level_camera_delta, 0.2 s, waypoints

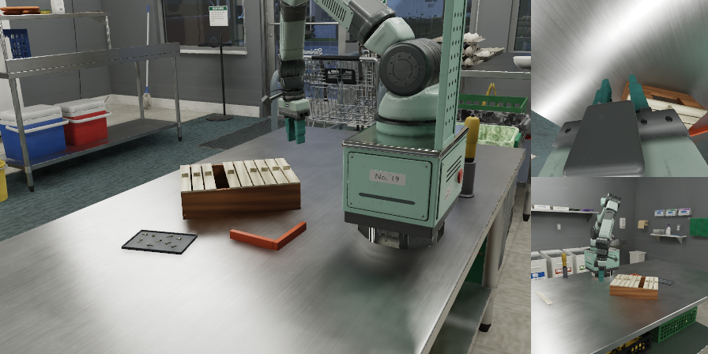R 84 386 1551, 6 100 4, 55 0 -83, 34. Camera 513, -1 31 95, 100 3 0

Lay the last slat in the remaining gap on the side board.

R543502532502488497500
